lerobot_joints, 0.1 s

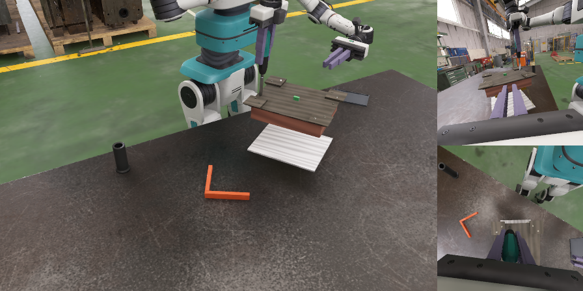R joints 101 53 -83 116 -73 103 -119, 374 -226 317, -8 -1 -100, -7 100 -1, 27. L joints 26 42 -35 90 -51 65 -85, 448 70 222, -1 -99 -14, -100 1 0, 13. Torso joints 408. Base. Camera 1045 -1125 802, -56 58 -59, 72 69 0
{"right_j1.pos": 101.1, "right_j2.pos": 53.3, "right_j3.pos": -83.3, "right_j4.pos": 115.5, "right_j5.pos": -73.3, "right_j6.pos": 103.5, "right_j7.pos": -119.5, "right_grip.pos": 21, "left_j1.pos": 26.4, "left_j2.pos": 41.5, "left_j3.pos": -34.8, "left_j4.pos": 89.6, "left_j5.pos": -51.4, "left_j6.pos": 65.5, "left_j7.pos": -85.0, "left_grip.pos": 10, "t1.pos": 407.9, "forward.pos": 0.0, "left.pos": 0.0, "turn_left.pos": 0.0}

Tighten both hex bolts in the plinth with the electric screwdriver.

{"right_j1.pos": 102.7, "right_j2.pos": 54.3, "right_j3.pos": -85.3, "right_j4.pos": 115.6, "right_j5.pos": -72.3, "right_j6.pos": 101.6, "right_j7.pos": -104.1, "right_grip.pos": 0, "left_j1.pos": 26.4, "left_j2.pos": 41.6, "left_j3.pos": -34.8, "left_j4.pos": 89.8, "left_j5.pos": -51.4, "left_j6.pos": 65.4, "left_j7.pos": -84.8, "left_grip.pos": 10, "t1.pos": 407.0, "forward.pos": 0.0, "left.pos": 0.0, "turn_left.pos": 0.0}
